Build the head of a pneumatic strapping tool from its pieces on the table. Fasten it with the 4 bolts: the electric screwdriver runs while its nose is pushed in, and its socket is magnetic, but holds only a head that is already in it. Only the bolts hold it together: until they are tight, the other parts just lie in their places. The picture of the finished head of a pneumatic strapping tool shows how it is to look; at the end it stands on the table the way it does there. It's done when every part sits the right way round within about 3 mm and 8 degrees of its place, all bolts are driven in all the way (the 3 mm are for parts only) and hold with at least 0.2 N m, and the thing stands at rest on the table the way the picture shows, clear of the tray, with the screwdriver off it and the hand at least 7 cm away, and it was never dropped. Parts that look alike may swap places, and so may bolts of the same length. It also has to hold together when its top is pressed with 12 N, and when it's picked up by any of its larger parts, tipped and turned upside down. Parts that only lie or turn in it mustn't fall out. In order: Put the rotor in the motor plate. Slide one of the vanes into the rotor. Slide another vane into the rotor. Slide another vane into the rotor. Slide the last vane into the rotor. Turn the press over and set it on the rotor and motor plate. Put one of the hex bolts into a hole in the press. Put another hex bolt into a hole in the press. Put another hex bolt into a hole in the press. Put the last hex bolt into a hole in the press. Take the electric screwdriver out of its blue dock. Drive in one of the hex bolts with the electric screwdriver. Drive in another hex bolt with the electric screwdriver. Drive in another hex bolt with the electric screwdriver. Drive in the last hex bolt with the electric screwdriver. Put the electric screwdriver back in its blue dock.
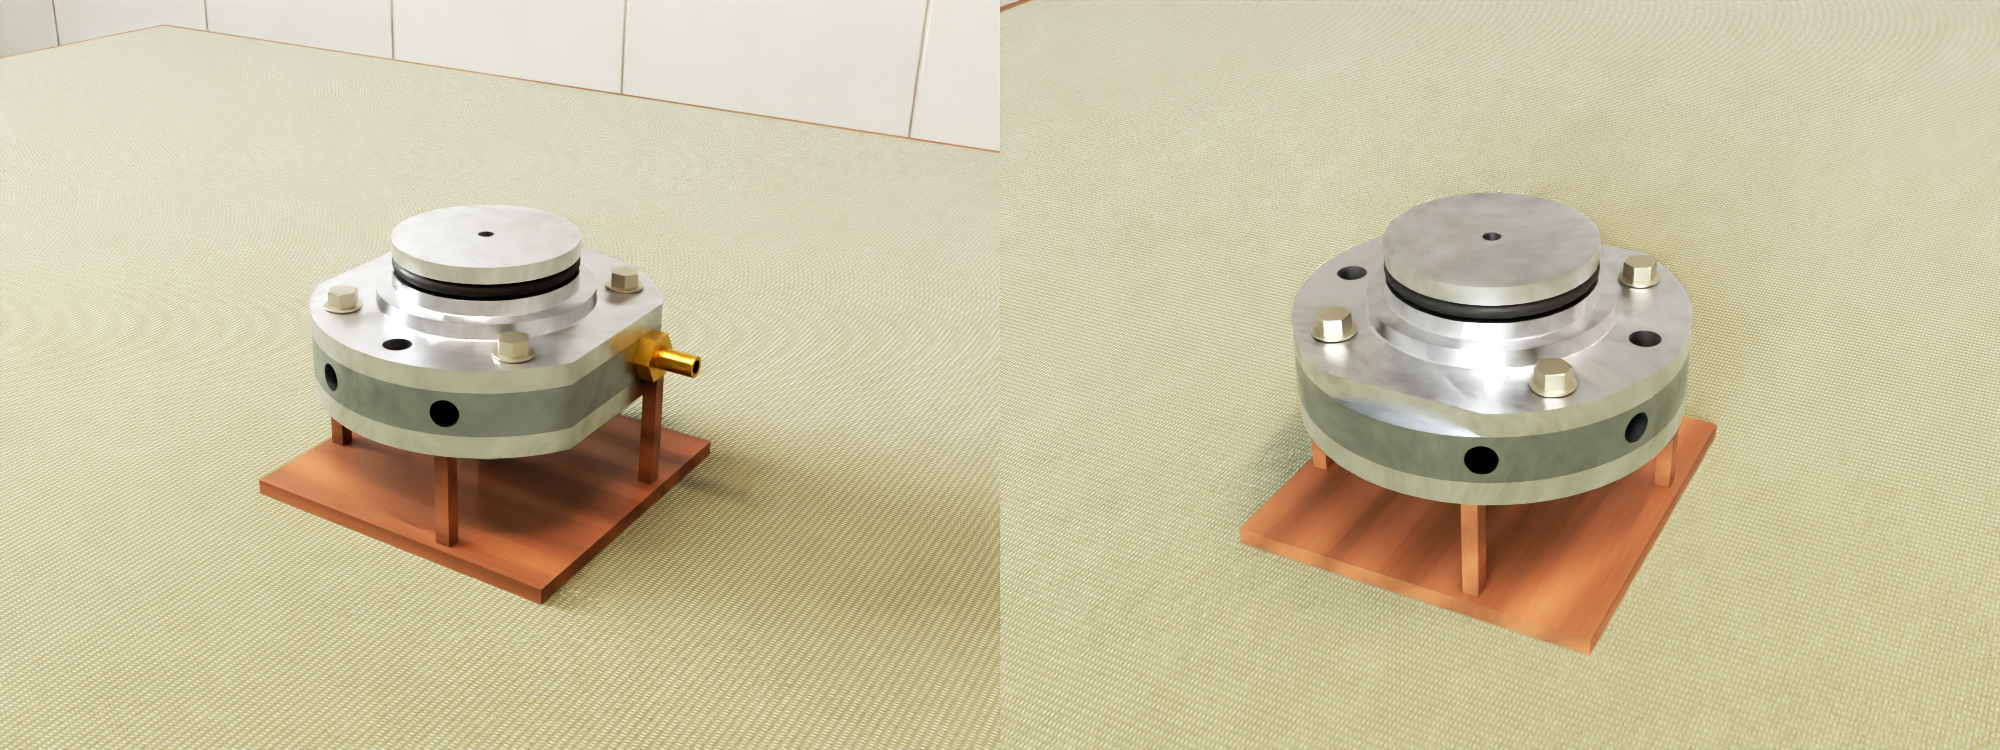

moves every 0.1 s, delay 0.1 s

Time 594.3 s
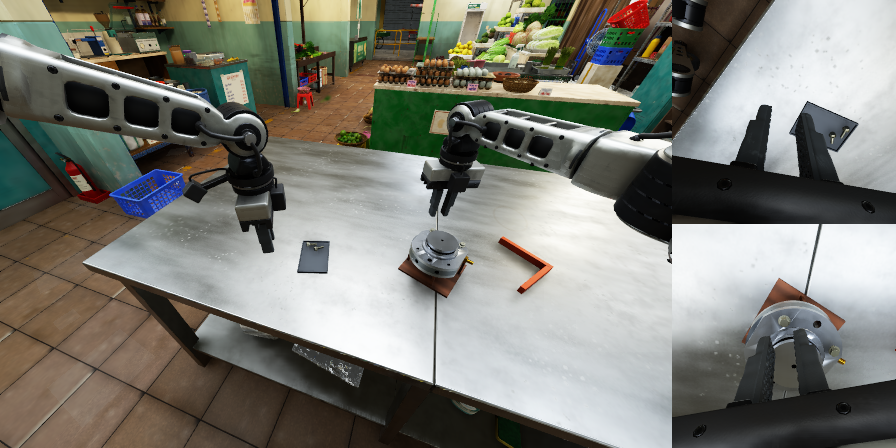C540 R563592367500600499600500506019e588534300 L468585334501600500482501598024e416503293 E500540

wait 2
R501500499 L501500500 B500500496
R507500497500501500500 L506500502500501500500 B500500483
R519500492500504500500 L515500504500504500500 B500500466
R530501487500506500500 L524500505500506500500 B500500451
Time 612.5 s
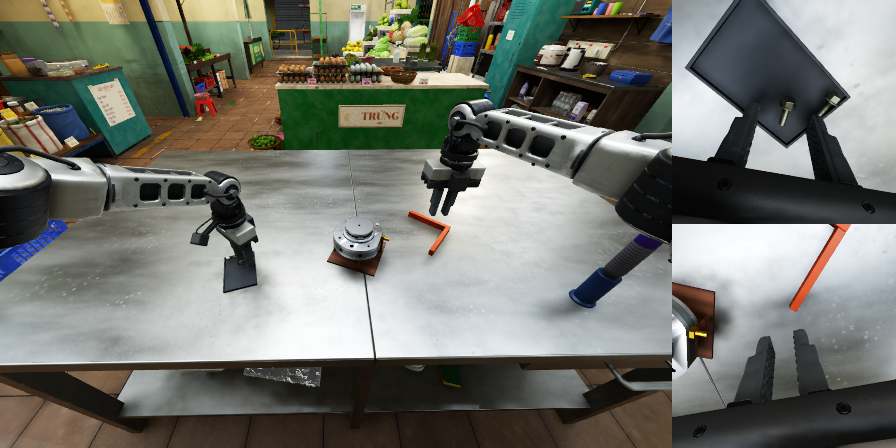C540 R563591367499600500600501506019e588534300 L441623358499600500424499564044e415535300 E500540

L500492500
L500488500
L500486501
L500486501
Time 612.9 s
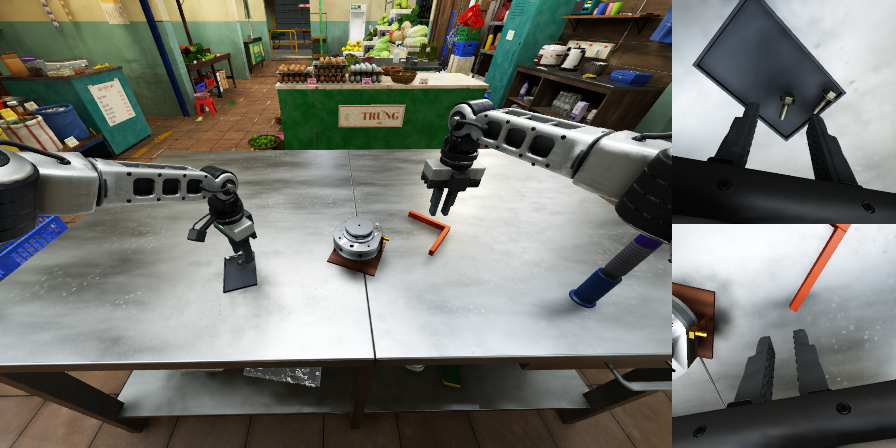C540 R563591367499600500600501506019e588534300 L441619358500600500424500564044e413533299 E500540

L500488500
L500492500
L500496500
L500499500
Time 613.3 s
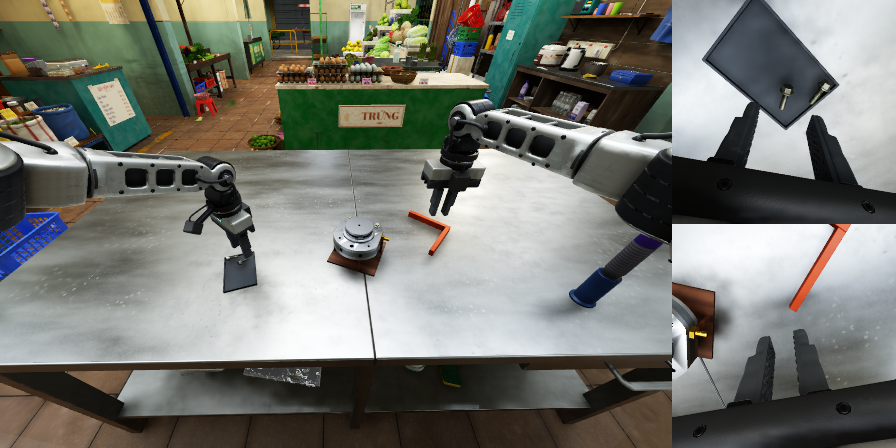C540 R563591367499600500600501506019e588534300 L441615358500600500424500564044e412530298 E500540

hold
hold
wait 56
L500500500500500500491
L500502500
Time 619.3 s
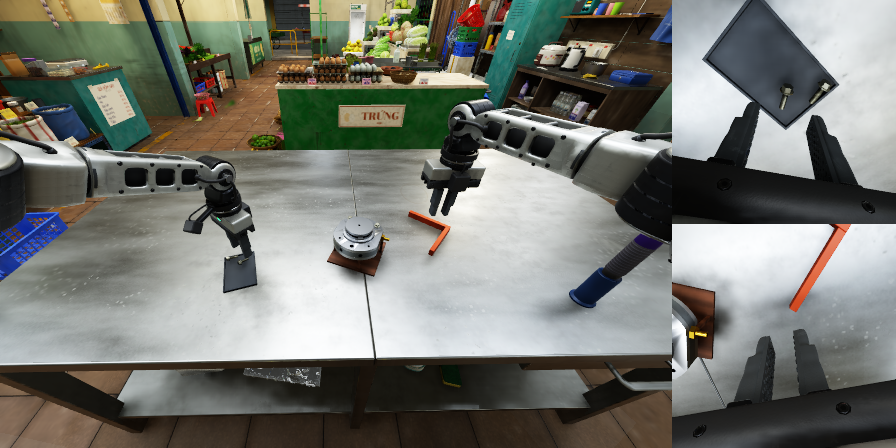C540 R563591367499600500600501506019e588534300 L441615358500600500424500564042e412530298 E500540

L500505500500500500484
L500508500
L500510500500500500492
L500510500
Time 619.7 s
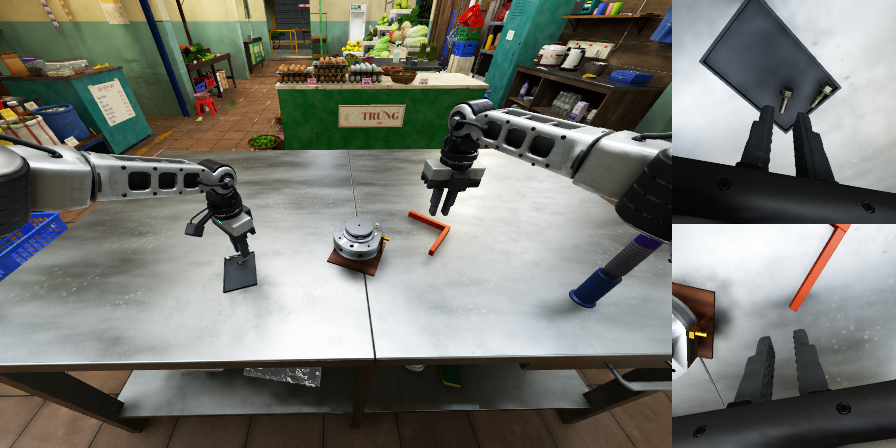C540 R563591367499600500600501506019e588534300 L441617358500600500424500564011e413531299 E500540

L500508500
L500505500
hold
hold
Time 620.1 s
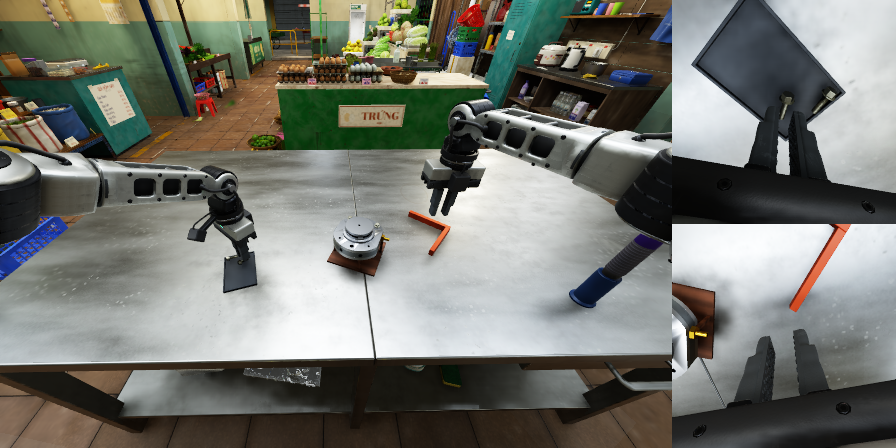C540 R563591367499600500600501506019e588534300 L441620358500600500424500564011e413533299 E500540

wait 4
L501501500
L501503499
L501506499
L500507499
L500506500
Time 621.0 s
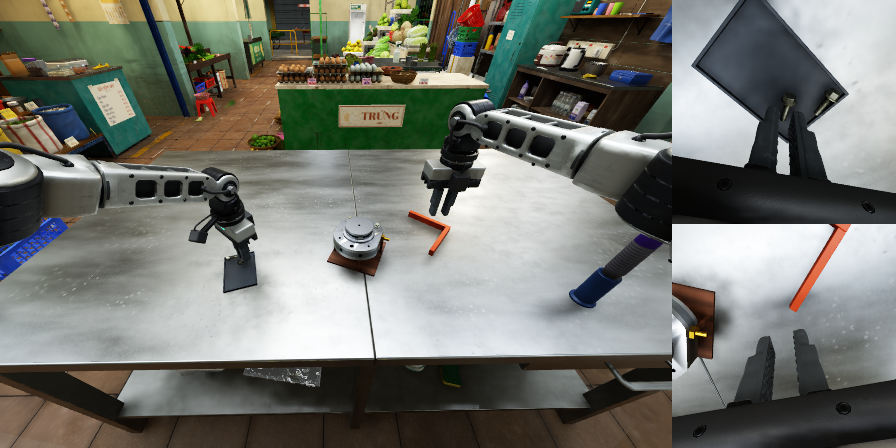C540 R563591367499600500600501506019e588534300 L441621358500600500424500564011e414534299 E500540

L500505500
L500504500
L500503501
hold
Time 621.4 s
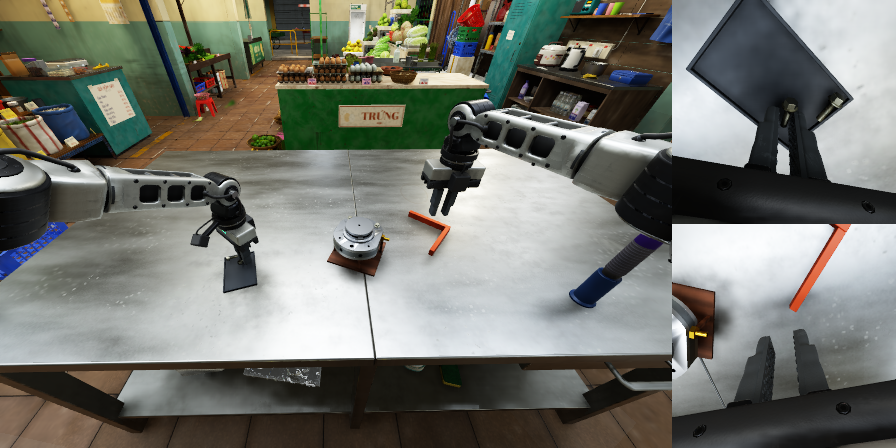C540 R563591367499600500600501506019e588534300 L441624358500600500424500564011e414536299 E500540

L500501500
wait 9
L499499500
L499499500500500500489
L499500500
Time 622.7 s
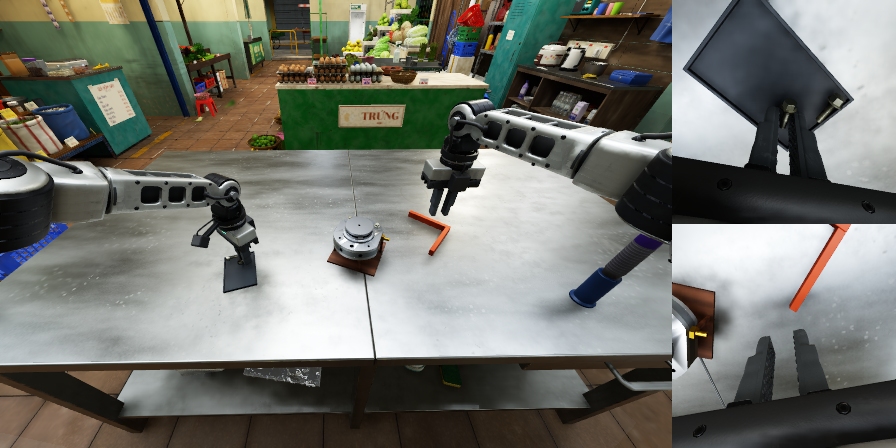C540 R563591367499600500600501506019e588534300 L441624358500600500424500564011e414536299 E500540

hold
hold
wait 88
R499500500 L500500500
R494499499500502501500 L500497500
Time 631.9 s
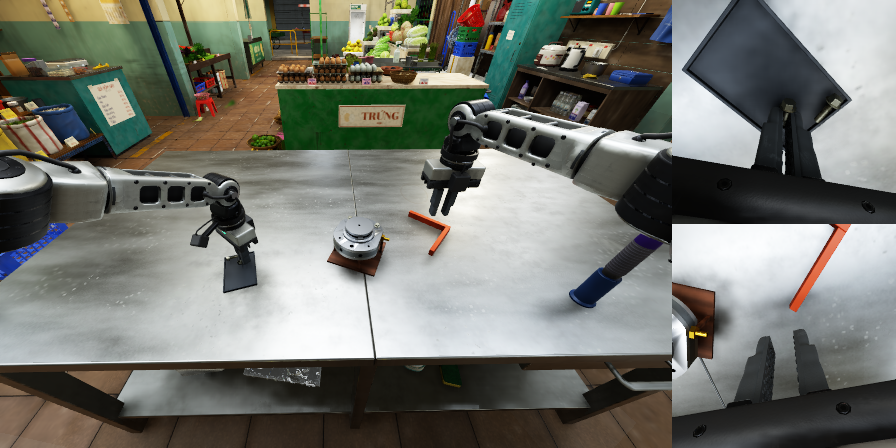C540 R563591367499600500600501506019e588534300 L441624358500600500424500564005e414536299 E500540

R487498497499504502504 L500494500500500499500
R475496494499508504500 L503488499500496498500
R463494491498512506500 L506484498500492497500
R454493489497515508500 L511482497500484494500
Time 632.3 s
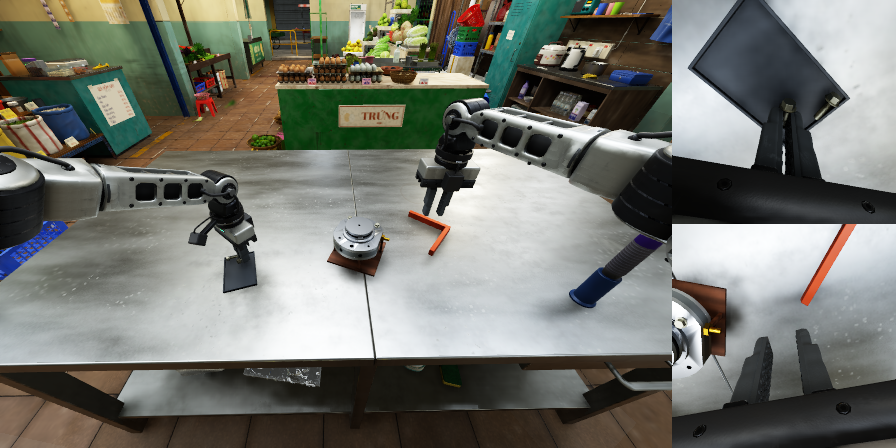C540 R557590366496600499600504499023e587534300 L441621358501600500422501563005e413534299 E500540

R448493488497517509500 L516482496499476491500
R446493488496517509500 L520483494498470489500
R446492488495517509500 L523484494497466487500e490489494
R445493487495517509500 L524484494496464486500
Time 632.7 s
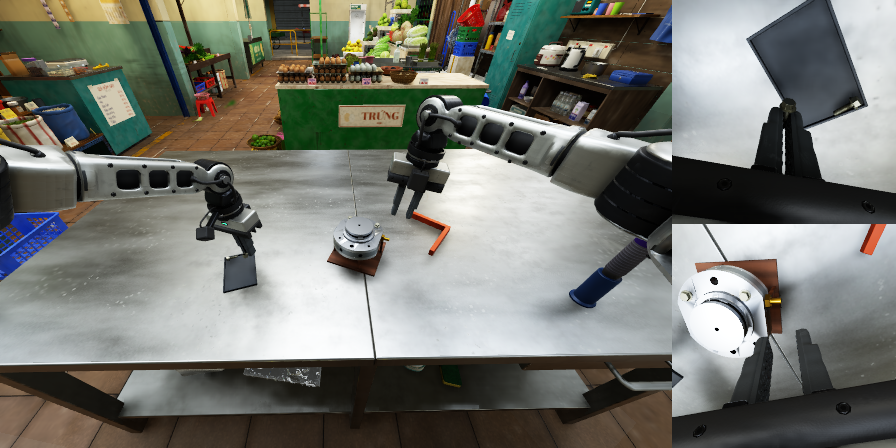C540 R535587361484599496596515475023e583534302 L447614356513599501407512534005e409530297 E500540

R445493487495517509504 L524485495494464486500
R446493488493517508500 L523486495492465486500
R446490489493517508500 L523484495490466485500
R448493489492517509500 L523483494489466485500
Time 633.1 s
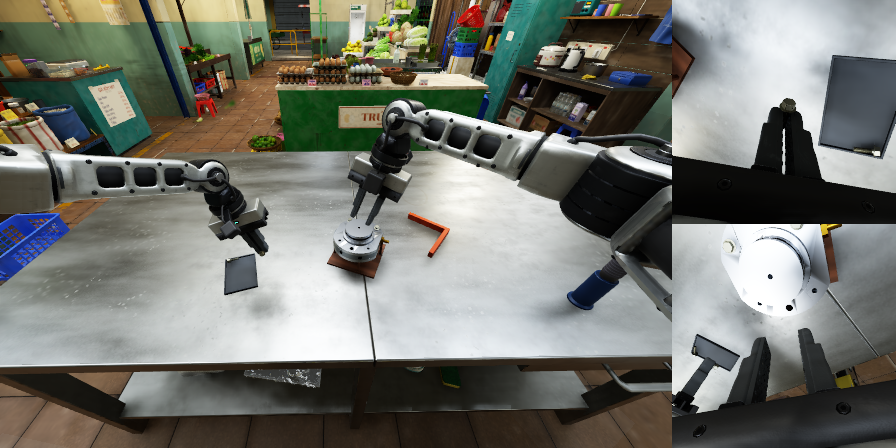C540 R512586355470595494584523450027e575536304 L458609354532595505407532481005e405529294 E500540

R453497489492516509500 L523484494488467485500
R462502491492515507500 L523484494486468485500
R472506493493512506503 L523484494484469484500e496495495
R483507496495508505500 L522485495482469484500
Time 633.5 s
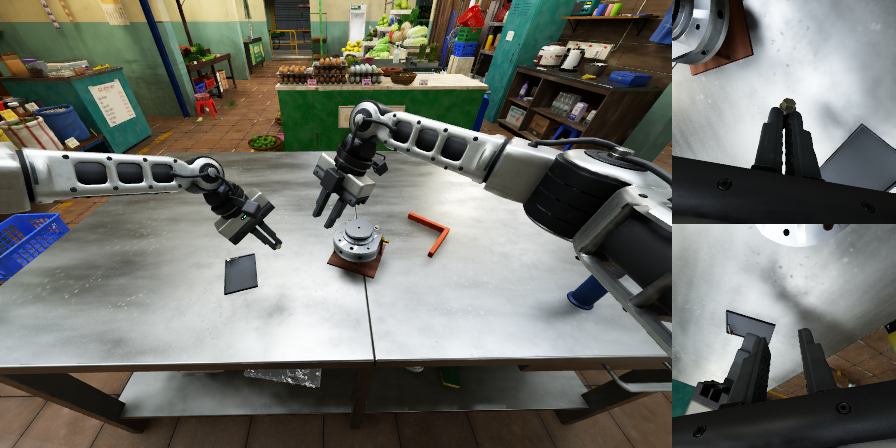C540 R492584351458590492566524429027e567538306 L468602351549587509437542434005e402528292 E500540

R493506499497505503500 L521487495481470484500
R498502501499503501495 L519489497480472483500
R500502500500501500500 L518496498479474483500
L514501500480477485500
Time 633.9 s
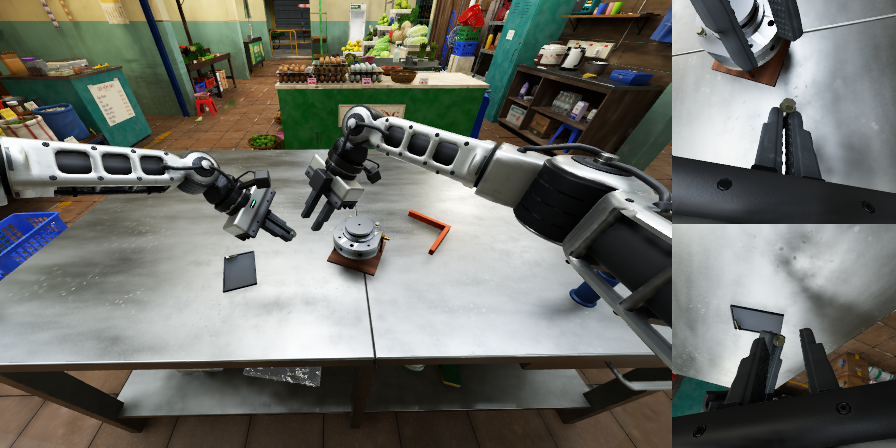C540 R487584350453588491558523422025e566540306 L477594349564576511483528406005e400525290 E500540

L510503501483481487500
R500500500 L506503501488487491500
L504502500493492495500
L502501500497496498500
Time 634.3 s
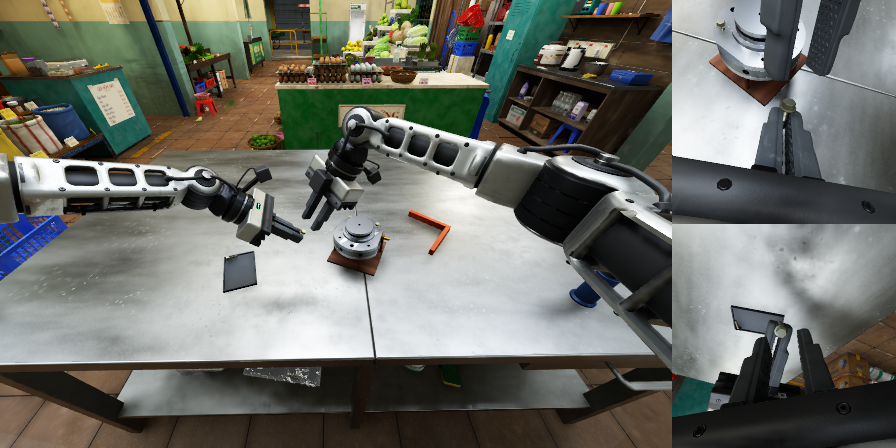C540 R487585350453588491558524422025e566540306 L481595349574565513515504401005e400529290 E500540

L501501500499499499500
hold
hold
hold
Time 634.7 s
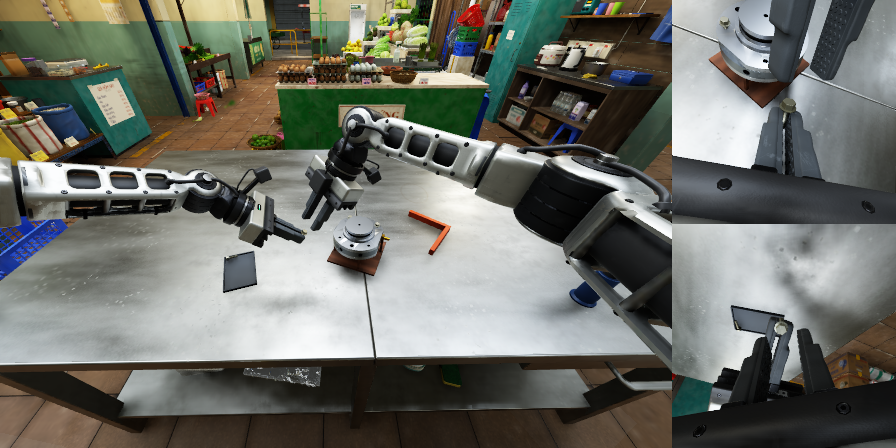C540 R487585350453588491558524422025e566540306 L482595349575564514518500402005e400530290 E500540

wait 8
R499501500500500500503
R498503500501499501500
R497507500501497501493
R495510501502496501500
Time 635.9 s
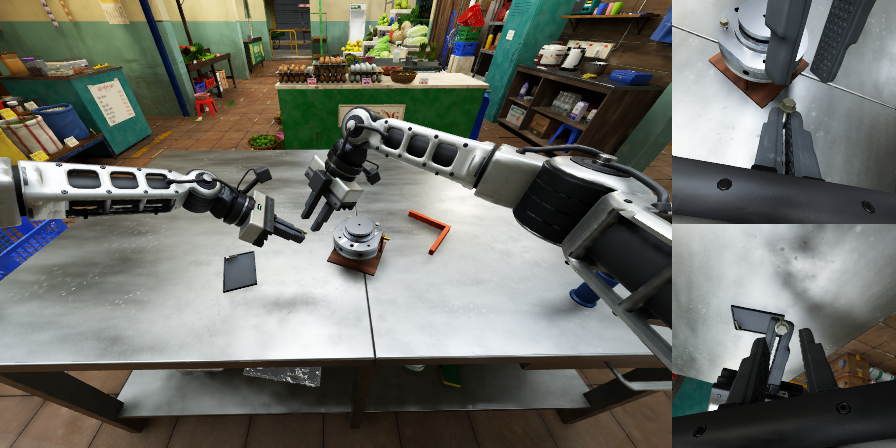C540 R486585350452588491559524423028e566540306 L482595349575564514518500402005e400530290 E500540

R494511500502496501500
R495510500
R496508500501499500500
R496505500501499500500
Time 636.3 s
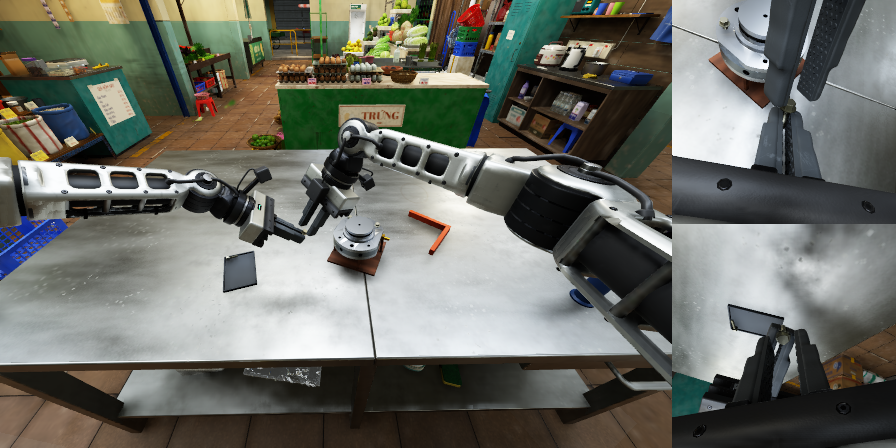C540 R484589350452587491562527426020e564543306 L482595349575564514518500402005e400530290 E500540

R498503500500499500503
R499501500500500500500
R500500500500500500496
hold
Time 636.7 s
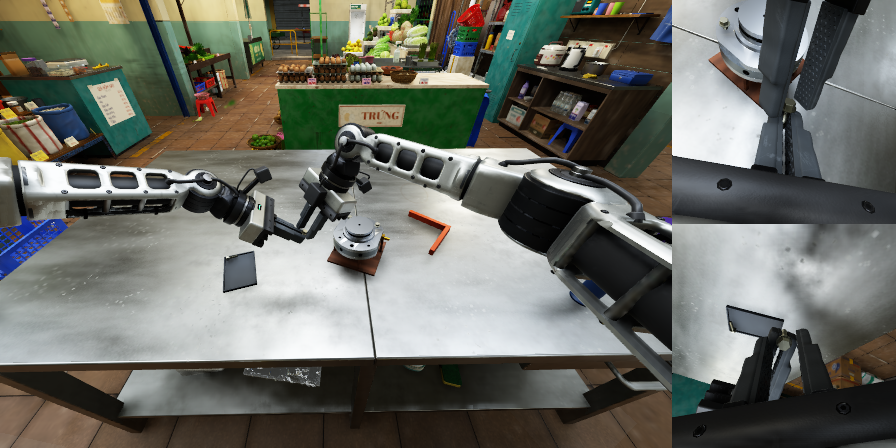C540 R483591350452587491563527427023e563543306 L482595349575564514518500402005e400530290 E500540

R500499501500500500480
hold
R500500500
hold
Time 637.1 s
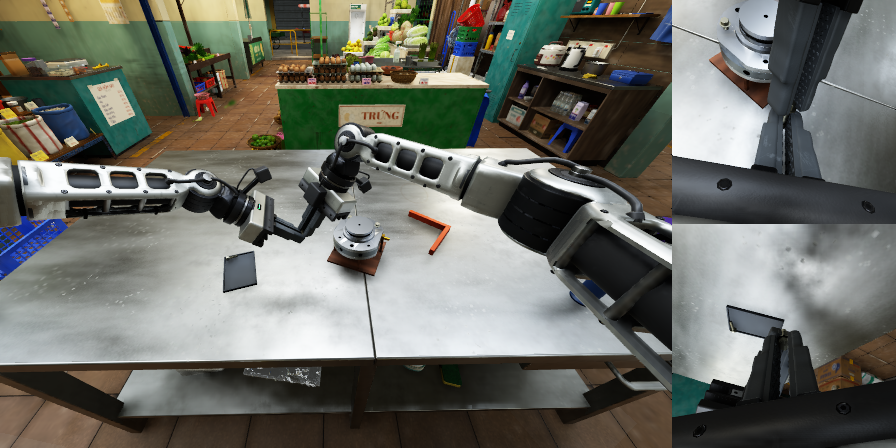C540 R483591350452587491563527427009e563543306 L482595349575564514518500402005e400530290 E500540

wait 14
L500500500500500500519
hold
hold
hold
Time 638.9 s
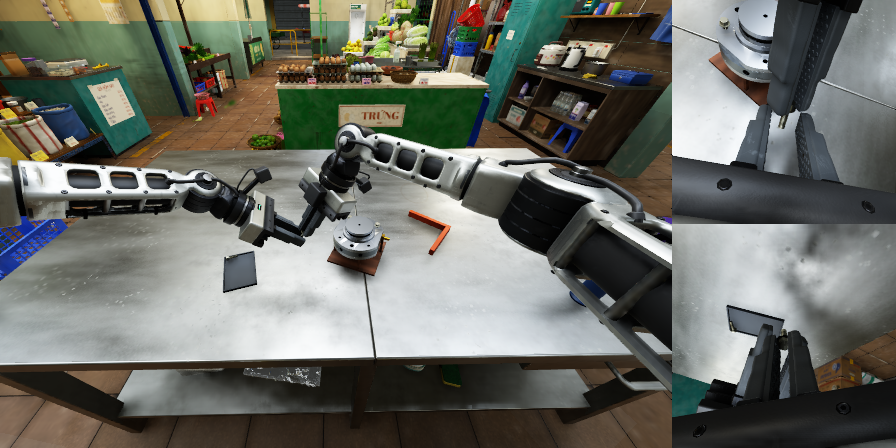C540 R483591350452587491563527427009e563543306 L482595349575564514518500402024e400530290 E500540

hold
R501498500 L497498499
R503496500 L492497499500500501500
R507495503500502498500 L483497500498499504505
R511496506499504494500 L474500502496498508507
R518500512499507489500 L463508506493495514500
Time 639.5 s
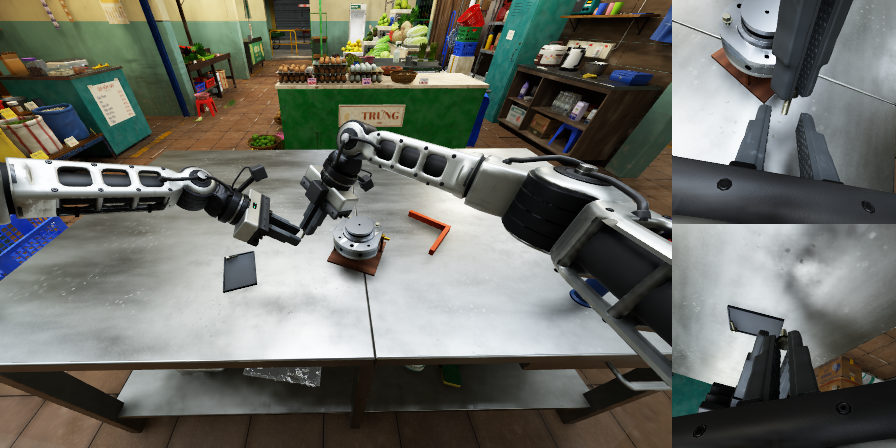C540 R485590350453588491562526427009e564542306 L479594349574566514519500402029e398528289 E500540

R524504516499510484500 L455516510491493519506e506486503
R529509519498513480500 L450522512490492523500e509495506
R529512520499515478500 L448526513489491525505e511502509
R524513516500515479500 L448528514490489527500e514508512
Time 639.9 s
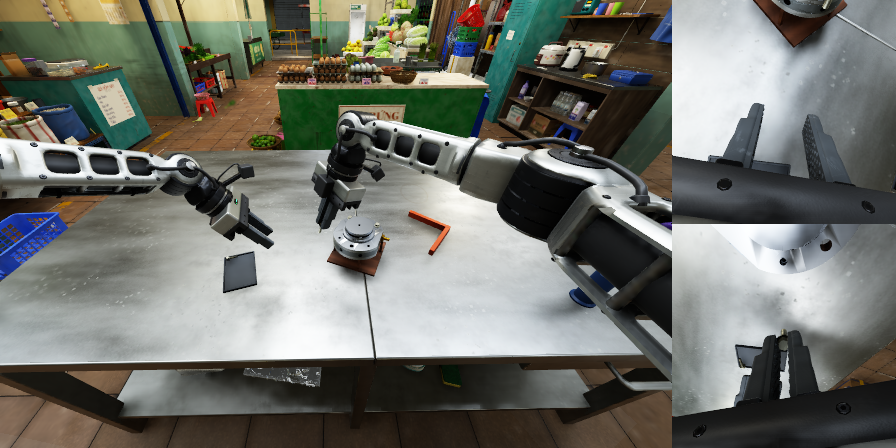C540 R494591357472596495556512418009e559537306 L460600353553584510528494404037e400523290 E500540

R518511511501513483500 L451527514491489527500e517512514
R511510505501508488500 L460526510493490525500e518514513
R505506502501505492500 L471521506495491522500
L483516502496493516500
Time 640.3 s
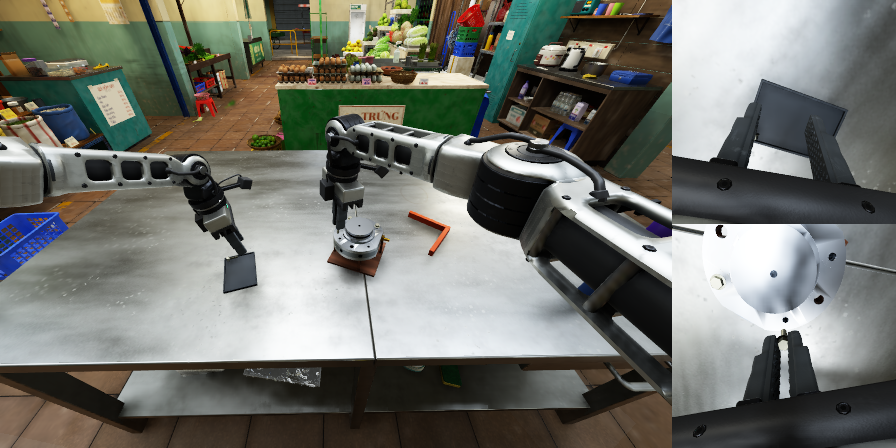C540 R503596362496600498541500409009e549536306 L440611358517598503545495411042e407528295 E500540

L493509501498496510505
L498506500
L500502500500500501497
R500500500
